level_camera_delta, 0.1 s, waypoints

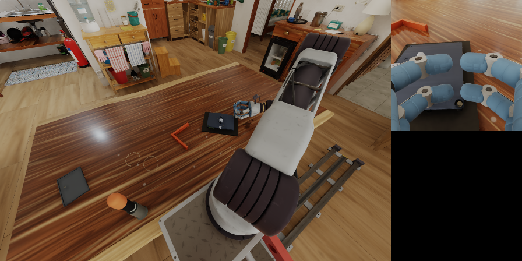R 231 536 612, -96 24 13, 15 6 99, 7, tips 18 -11 130, 18 11 131, -18 11 131, -18 -11 131. Base. Head -34 50. Camera 1367, 0 77 64, 100 0 0

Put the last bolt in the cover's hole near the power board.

R410480450503470486501t500500500i500500500m500500500r500500500 B500500500 E503500
